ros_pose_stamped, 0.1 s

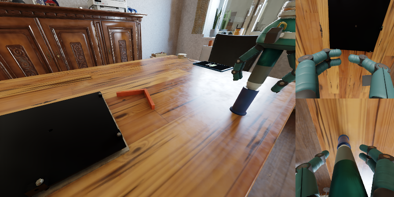R 463 -346 877, 3 1 -100, 89 46 3, 74, tips 0 -47 146, 12 43 147, -12 43 147. L 419 332 997, 0 -1 -100, -87 -49 0, 14, tips 0 16 130, 12 -15 131, -12 -15 130. Base. Camera 193 -6 1001, 84 -6 -54, -7 -100 0
right_pose: {position: {x: 0.4629, y: -0.3457, z: 0.8766}, orientation: {x: 0.517, y: 0.856, z: 0.012, w: 0.011}}
right_gripper: {position: 0.0736}
right_thumb: {thumb_x: 0.0000, thumb_y: -0.0474, thumb_z: 0.1458}
right_index: {index_x: 0.0115, index_y: 0.0432, index_z: 0.1470}
right_middle: {middle_x: -0.0115, middle_y: 0.0434, middle_z: 0.1472}
left_pose: {position: {x: 0.4192, y: 0.3321, z: 0.9969}, orientation: {x: 0.864, y: -0.503, z: 0.003, w: 0.002}}
left_gripper: {position: 0.0143}
left_thumb: {thumb_x: 0.0000, thumb_y: 0.0165, thumb_z: 0.1298}
left_index: {index_x: 0.0115, index_y: -0.0151, index_z: 0.1306}
left_middle: {middle_x: -0.0115, middle_y: -0.0147, middle_z: 0.1304}
base: {forward: 0.0000, left: 0.0000, turn_left: 0.000}

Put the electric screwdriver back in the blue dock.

right_pose: {position: {x: 0.4623, y: -0.3458, z: 0.8752}, orientation: {x: 0.517, y: 0.856, z: 0.011, w: 0.010}}
right_gripper: {position: 0.0801}
right_thumb: {thumb_x: 0.0000, thumb_y: -0.0494, thumb_z: 0.1457}
right_index: {index_x: 0.0115, index_y: 0.0470, index_z: 0.1467}
right_middle: {middle_x: -0.0115, middle_y: 0.0474, middle_z: 0.1469}
left_pose: {position: {x: 0.4195, y: 0.3321, z: 0.9973}, orientation: {x: 0.864, y: -0.503, z: 0.003, w: 0.002}}
left_gripper: {position: 0.0142}
left_thumb: {thumb_x: 0.0000, thumb_y: 0.0171, thumb_z: 0.1300}
left_index: {index_x: 0.0115, index_y: -0.0154, index_z: 0.1307}
left_middle: {middle_x: -0.0115, middle_y: -0.0142, middle_z: 0.1302}
